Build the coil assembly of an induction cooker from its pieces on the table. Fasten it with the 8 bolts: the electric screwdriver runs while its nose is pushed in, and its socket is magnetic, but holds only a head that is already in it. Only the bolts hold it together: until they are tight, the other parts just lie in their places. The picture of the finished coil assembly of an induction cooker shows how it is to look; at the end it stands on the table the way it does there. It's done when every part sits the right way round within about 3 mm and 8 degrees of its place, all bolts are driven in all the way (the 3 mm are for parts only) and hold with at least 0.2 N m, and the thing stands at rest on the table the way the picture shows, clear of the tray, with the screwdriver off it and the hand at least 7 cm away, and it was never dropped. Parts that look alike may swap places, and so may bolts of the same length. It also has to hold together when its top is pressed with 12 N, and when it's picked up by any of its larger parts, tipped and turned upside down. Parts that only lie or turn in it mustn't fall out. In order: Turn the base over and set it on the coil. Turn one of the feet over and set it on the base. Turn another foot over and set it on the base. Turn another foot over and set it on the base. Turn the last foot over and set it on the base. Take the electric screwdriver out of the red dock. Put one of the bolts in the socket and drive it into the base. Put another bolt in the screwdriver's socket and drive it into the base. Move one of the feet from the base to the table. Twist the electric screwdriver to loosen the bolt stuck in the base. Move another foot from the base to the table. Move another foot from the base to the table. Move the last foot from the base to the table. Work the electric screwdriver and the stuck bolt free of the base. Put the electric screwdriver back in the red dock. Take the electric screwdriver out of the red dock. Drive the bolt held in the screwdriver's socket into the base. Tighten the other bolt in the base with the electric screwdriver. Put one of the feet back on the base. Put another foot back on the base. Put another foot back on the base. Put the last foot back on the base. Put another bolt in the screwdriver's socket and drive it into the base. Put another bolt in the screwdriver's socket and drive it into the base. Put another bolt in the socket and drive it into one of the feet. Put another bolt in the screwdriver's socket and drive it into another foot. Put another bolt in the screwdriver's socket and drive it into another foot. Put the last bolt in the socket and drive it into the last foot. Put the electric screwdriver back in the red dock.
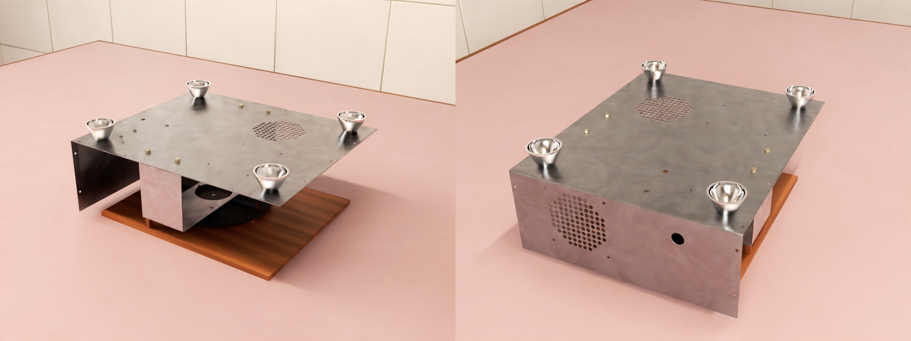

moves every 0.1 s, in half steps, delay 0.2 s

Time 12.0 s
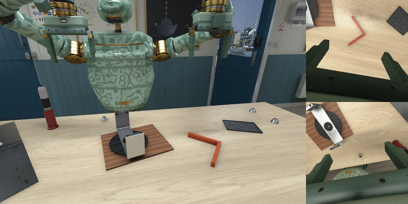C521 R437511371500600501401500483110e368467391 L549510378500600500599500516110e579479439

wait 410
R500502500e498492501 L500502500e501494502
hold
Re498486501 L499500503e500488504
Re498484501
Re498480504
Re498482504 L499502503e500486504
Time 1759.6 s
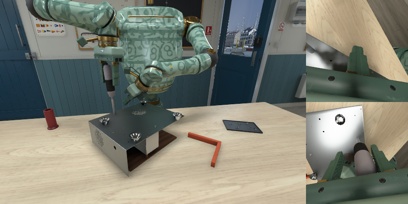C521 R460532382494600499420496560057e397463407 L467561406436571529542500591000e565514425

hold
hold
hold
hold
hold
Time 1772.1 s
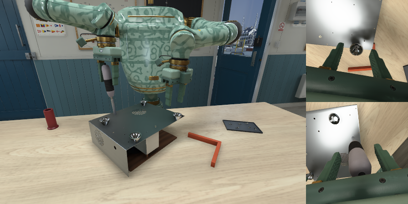C521 R458532386494600499420496560070e394463409 L525554375498600501580501561055e583487418

L505522497499502498500
L500508500
hold
hold
hold
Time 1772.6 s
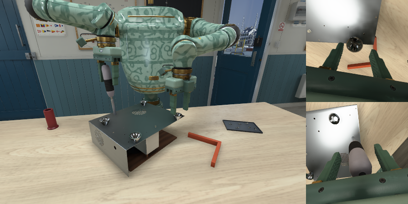C521 R458532386494600499420496560070e394463409 L526558374500600500580500559055e582490418

hold
hold
hold
hold
hold
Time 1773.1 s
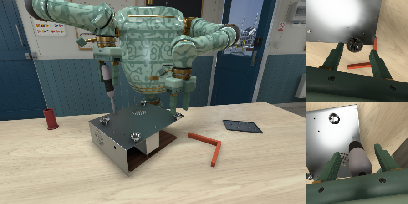C521 R458532386494600499420496560070e394463409 L526558374500600500580500559055e582490418

hold
hold
hold
L497506502
L491516501
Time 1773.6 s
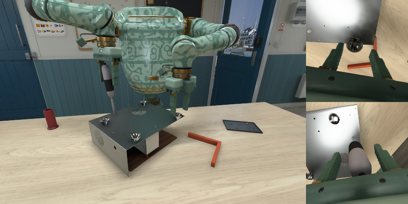C521 R458532386494600499420496560070e394463409 L526558374500600500580500559055e582490418

L489520502
L492520502500498500500
L496514500
L500506500497500499477
hold
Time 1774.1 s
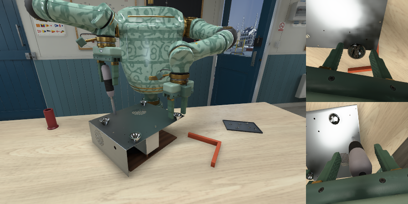C521 R458532386494600499420496560070e394463409 L524563374500600500580500560055e579492418

L501498502500500500500
hold
hold
L498498501500500500495
hold
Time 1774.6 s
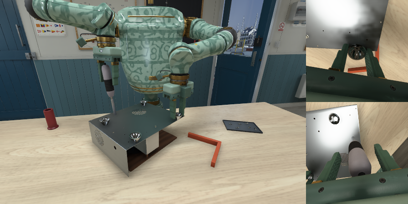C521 R458532386494600499420496560070e394463409 L524563374500600499580500560035e579492418

hold
hold
hold
hold
hold
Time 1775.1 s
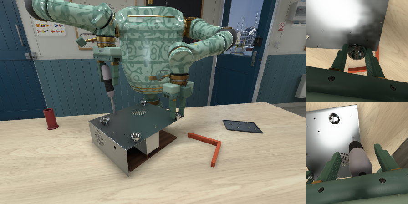C521 R458532386494600499420496560070e394463409 L524563374500600499580500560035e579492418

L501496502
L499484503
L502470508
L510462524500504500500
L518468543500506500500
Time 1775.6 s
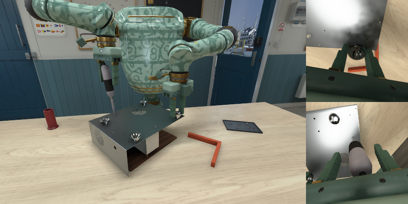C521 R458532386495600499420496560070e394463409 L525558375500600499580500560035e581490418

L528488567502508499500
L536512583503512501500
L536538588503512501500
L534554584502510499500e548538541
L531558584502510499500
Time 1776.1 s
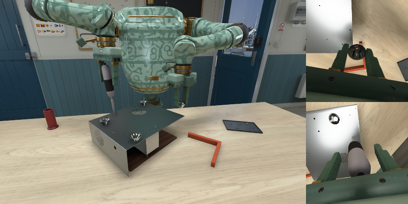C521 R458532386495600499420496560070e394463409 L532559392500600499585501553035e595490424

L531556584500512500500
L533554583500512500500
L533550578503510501500
L530548573503510501500
L522546564500508500500
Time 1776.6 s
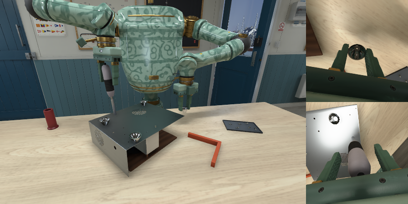C521 R458532386495600499420496560070e394463409 L541576417500600500590500543035e607500437

L513542546500506500500
L508538525
L503532510
L501522502
L501510502
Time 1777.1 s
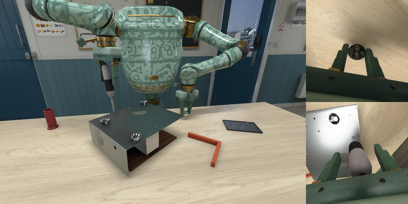C521 R458532386494600499420496560070e394462409 L544587425500600500592500539035e610506444

hold
hold
hold
hold
hold
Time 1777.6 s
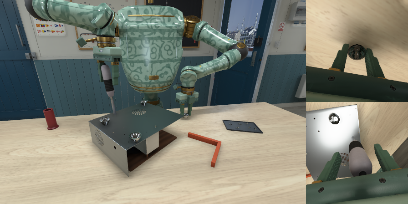C521 R458532386494600499420496560070e394462409 L544588426500600500592500539035e610507444

hold
hold
hold
hold
hold
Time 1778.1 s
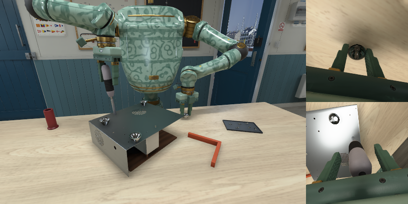C521 R458532386494600499420496560070e394462409 L544588426500600500592500539035e610507444

hold
hold
hold
hold
hold
